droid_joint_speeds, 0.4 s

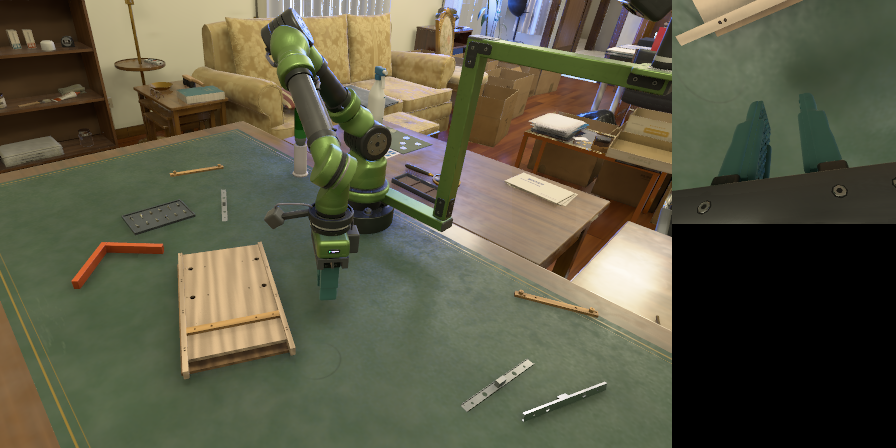R joints 15 41 66 109 -63 71 -95, 327 225 850, 1 0 -100, -57 -82 0, 26. Camera 721 629 1331, -60 -60 -53, -73 69 5

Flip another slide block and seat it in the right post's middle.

[-0.35, -0.19, 0.14, 0.25, 0.15, -0.11, 0.85, 0.58]
